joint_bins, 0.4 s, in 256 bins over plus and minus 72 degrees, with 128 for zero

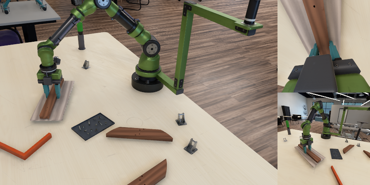R joints 17 41 16 91 -30 58 -76, 472 -50 35, 1 0 -100, 90 -43 1, 37. Camera 602 977 674, -42 -74 -54, -88 47 3

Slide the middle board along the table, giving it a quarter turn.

132 127 134 135 123 122 105 74
